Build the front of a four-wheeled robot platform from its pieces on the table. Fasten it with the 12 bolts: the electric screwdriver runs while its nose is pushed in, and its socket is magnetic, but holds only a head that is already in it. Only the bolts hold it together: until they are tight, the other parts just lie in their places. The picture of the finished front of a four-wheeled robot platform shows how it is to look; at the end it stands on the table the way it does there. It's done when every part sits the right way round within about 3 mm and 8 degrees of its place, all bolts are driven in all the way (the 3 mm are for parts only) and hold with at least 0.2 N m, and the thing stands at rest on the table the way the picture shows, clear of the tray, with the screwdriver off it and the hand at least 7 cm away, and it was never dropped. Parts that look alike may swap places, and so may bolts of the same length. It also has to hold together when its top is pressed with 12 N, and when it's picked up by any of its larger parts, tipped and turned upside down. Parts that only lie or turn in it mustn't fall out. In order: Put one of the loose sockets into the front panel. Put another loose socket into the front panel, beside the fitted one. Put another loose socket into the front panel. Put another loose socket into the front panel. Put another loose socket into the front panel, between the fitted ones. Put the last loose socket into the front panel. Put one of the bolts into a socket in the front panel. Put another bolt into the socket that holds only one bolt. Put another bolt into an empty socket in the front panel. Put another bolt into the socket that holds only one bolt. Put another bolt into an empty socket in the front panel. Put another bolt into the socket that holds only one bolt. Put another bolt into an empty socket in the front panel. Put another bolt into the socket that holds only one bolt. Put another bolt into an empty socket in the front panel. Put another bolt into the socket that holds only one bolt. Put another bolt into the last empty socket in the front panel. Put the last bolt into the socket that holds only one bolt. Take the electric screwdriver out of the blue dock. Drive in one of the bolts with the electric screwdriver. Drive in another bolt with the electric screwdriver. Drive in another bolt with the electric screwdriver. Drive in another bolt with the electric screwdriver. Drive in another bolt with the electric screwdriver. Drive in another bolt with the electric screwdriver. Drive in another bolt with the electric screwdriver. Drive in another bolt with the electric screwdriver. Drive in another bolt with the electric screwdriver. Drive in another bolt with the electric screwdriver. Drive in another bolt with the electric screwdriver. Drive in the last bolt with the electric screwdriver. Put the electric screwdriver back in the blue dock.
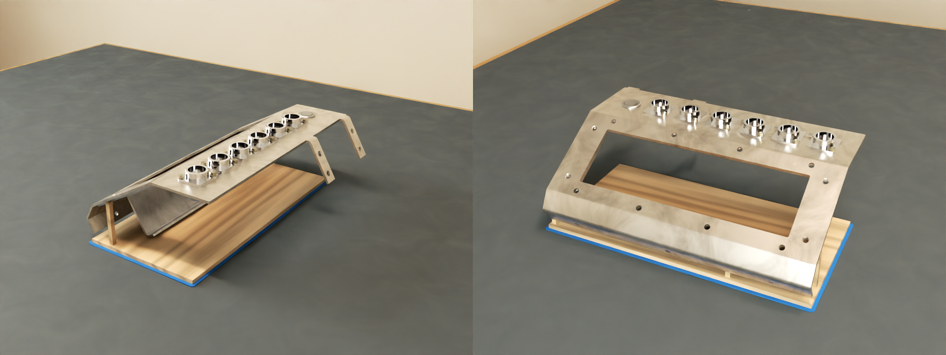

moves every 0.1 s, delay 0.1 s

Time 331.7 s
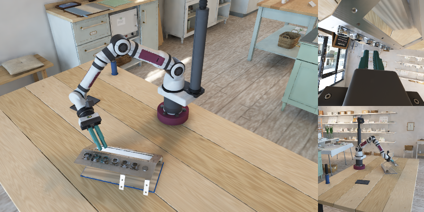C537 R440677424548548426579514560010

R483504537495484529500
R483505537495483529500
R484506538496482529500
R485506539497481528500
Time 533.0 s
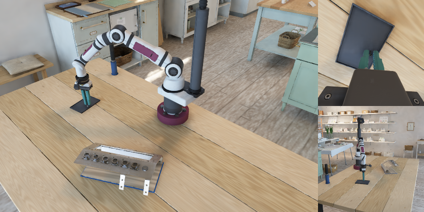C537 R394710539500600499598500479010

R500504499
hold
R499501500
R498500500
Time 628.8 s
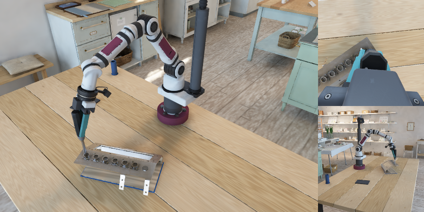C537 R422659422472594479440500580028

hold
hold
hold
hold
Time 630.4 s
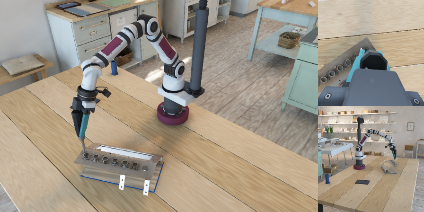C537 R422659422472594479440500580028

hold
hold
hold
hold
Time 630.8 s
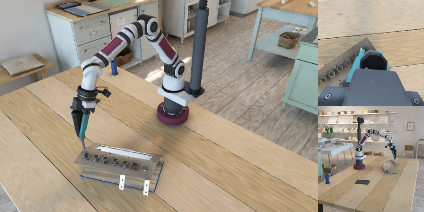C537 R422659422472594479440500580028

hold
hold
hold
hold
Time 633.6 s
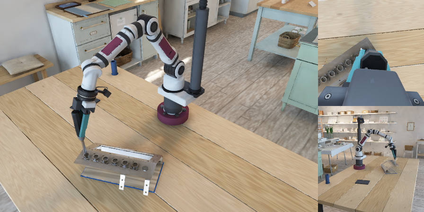C537 R422659422472594479440500580028

hold
hold
hold
hold
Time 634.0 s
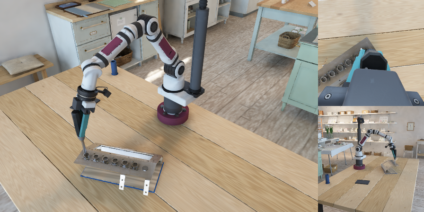C537 R422659422472594479440500580028

hold
hold
hold
hold
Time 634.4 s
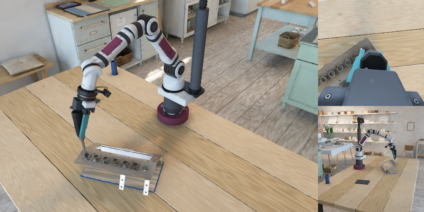C537 R422659422472594479440500580028

hold
hold
hold
hold
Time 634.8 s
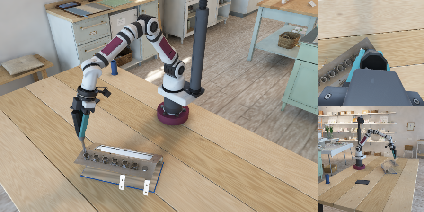C537 R422659422472594479440500580028

hold
hold
hold
hold
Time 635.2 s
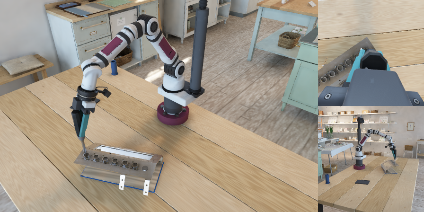C537 R422659422472594479440500580028

hold
hold
hold
hold
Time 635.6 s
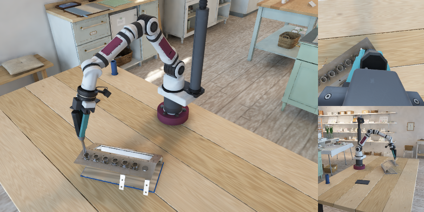C537 R422659422472594479440500580028

hold
hold
hold
hold
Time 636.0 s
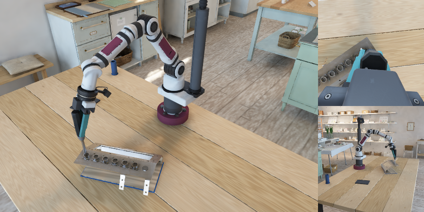C537 R422659422472594479440500580028

hold
hold
hold
hold
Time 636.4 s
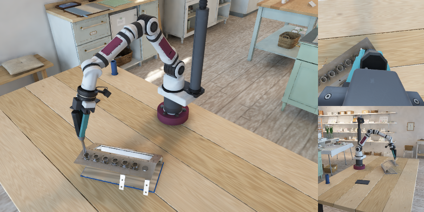C537 R422659422472594479440500580028

hold
hold
hold
hold
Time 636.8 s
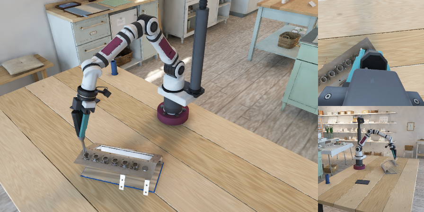C537 R422659422472594479440500580028

hold
hold
hold
hold
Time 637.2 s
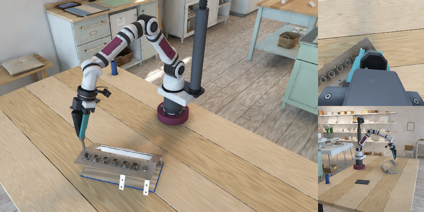C537 R422659422472594479440500580028

hold
hold
hold
hold
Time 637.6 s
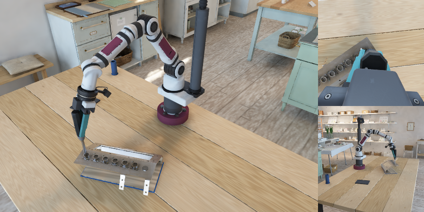C537 R422659422472594479440500580028

hold
hold
hold
R501502500
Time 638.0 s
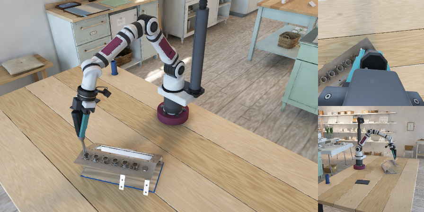C537 R422659422472594479440500580028

R501496500
R501489499
R499487493503499496500
R497486484506498494500
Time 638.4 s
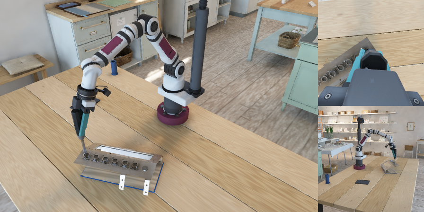C537 R422656422473594479440500580028

R495491476508497492500
R495495473508497491500
R497498475507497492500
R499500481504498495500
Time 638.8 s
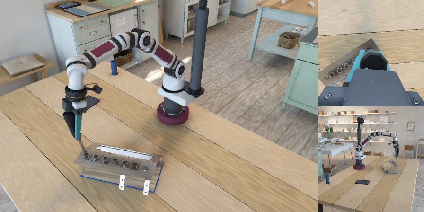C537 R421653413486599491437499577028

R500501489502499498500
hold
hold
hold
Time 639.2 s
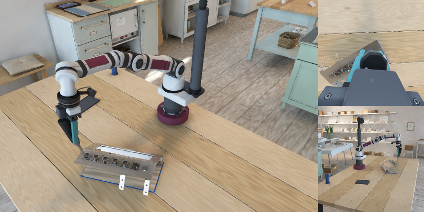C537 R421654409489599493435498576028

hold
hold
hold
hold
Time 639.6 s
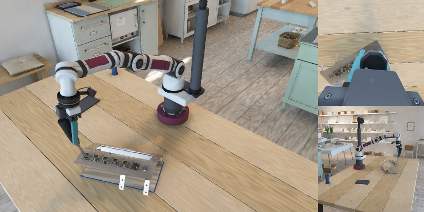C537 R421653409489599493435498576028

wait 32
R501502501
R501504501
R501505501
R501504501
R502504501
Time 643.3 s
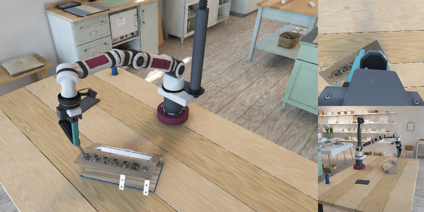C537 R421655409489599493435498576028

R502504502
R501503502
hold
R500501500
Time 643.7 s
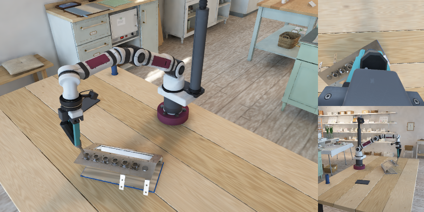C537 R422657410489599493435498576028

R499501499
hold
R500501499
R500501499
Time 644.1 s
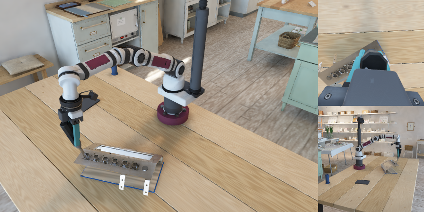C537 R422657409489599493435498576028

hold
R500501500498500501500
R502501502497500502500
R503500502497500502500
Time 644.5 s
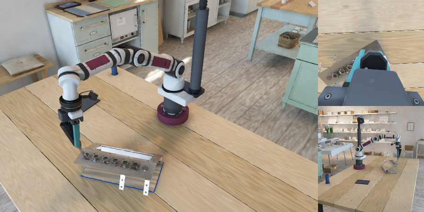C537 R422658410488599493435498576028

R503500502497500502500
R504500503497500502500
R504500504497500502500
R504499504497500502500
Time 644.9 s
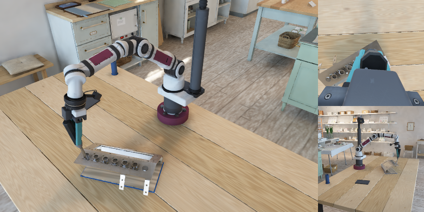C537 R423657411484598488436499576028

R504500504498500502500
R504499503498500502500
R504499504498500502500
R504499504498500502500
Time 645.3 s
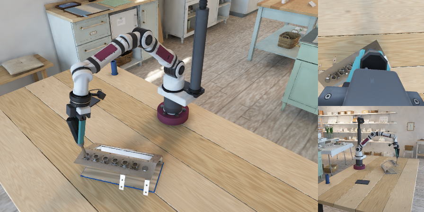C537 R424657412480597484436500577028

R504500504498500502500
R504500504498500502500
R504500504498500502500
R504500505498500502500
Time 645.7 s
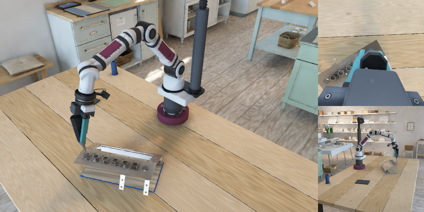C537 R426657414476595479436500577028

R503501504499500501500
hold
R500502501
R500503501
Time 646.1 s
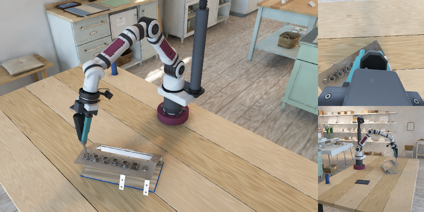C537 R426657414473593477436501577028

R500504501
R501505501
hold
R500505501
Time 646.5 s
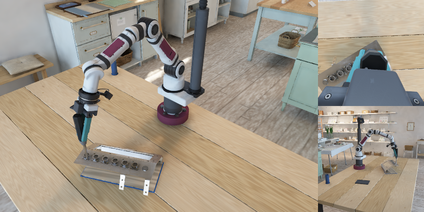C537 R426657414473594477436501577028

hold
R500505501
R501505502
hold
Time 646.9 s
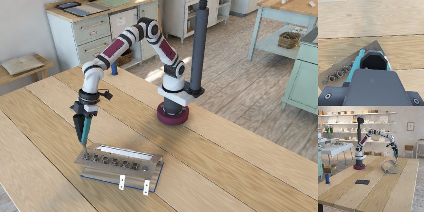C537 R426658414474594477436501577028

hold
hold
R501505501
hold
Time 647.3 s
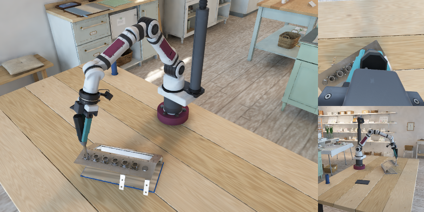C537 R426658414473593476436501577028

hold
hold
hold
hold
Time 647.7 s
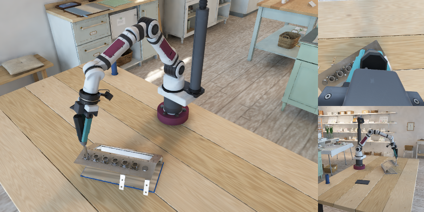C537 R426658414473593477436501577028

R500506501
hold
hold
R501506502
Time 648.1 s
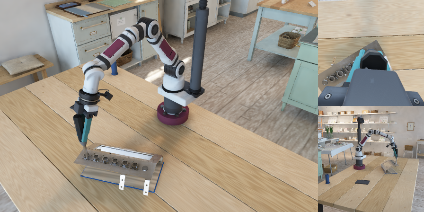C537 R426658414474594477436501577028

hold
hold
R501507501
hold
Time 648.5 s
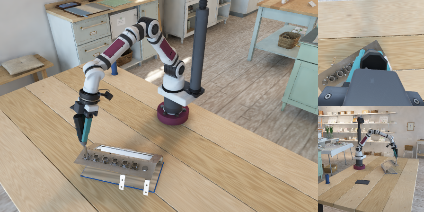C537 R426658414473593476436501577028

hold
hold
hold
R501507501
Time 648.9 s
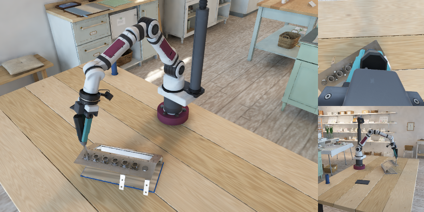C537 R427658415474594477436500577028

hold
R500507501
hold
hold
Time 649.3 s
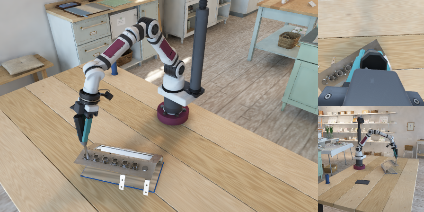C537 R427658415474594477436501577028

hold
hold
hold
hold
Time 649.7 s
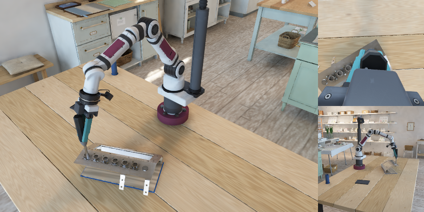C537 R427658415474594477436501577028

hold
hold
hold
hold
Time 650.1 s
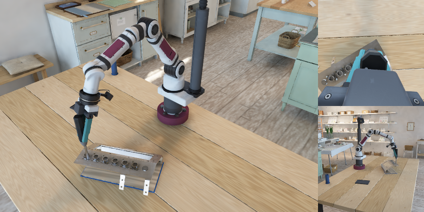C537 R427658415474594477436501577028

hold
hold
hold
hold
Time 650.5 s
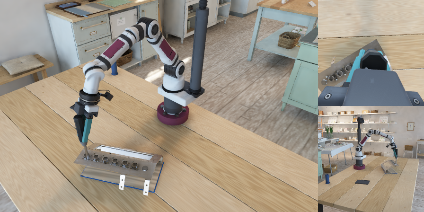C537 R427658415474594477436501577028

hold
hold
hold
hold
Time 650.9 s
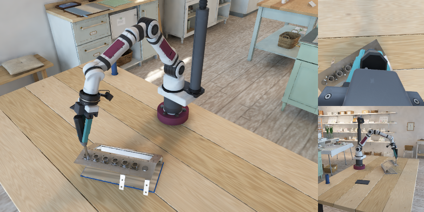C537 R427659415474594477436501577028

hold
R500505501
hold
R500505501
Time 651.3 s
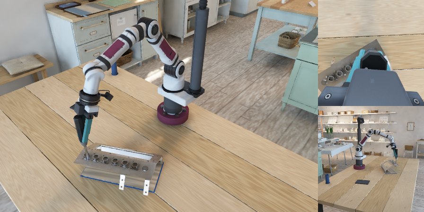C537 R427659415474594477436501577028

hold
hold
hold
hold
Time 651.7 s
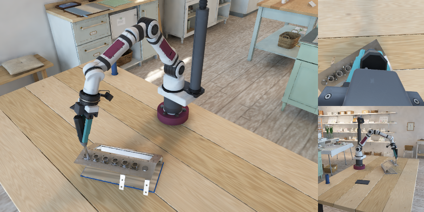C537 R427659415474594477436501577028

hold
hold
hold
hold
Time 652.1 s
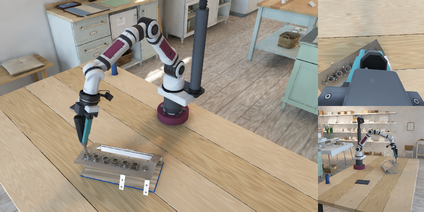C537 R427659415474594477436501577028

hold
hold
hold
hold
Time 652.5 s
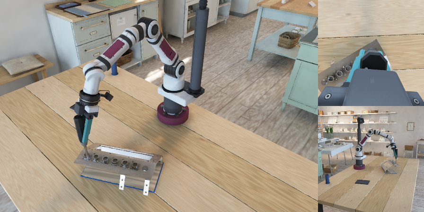C537 R427659415474594477436501577028

hold
hold
hold
hold
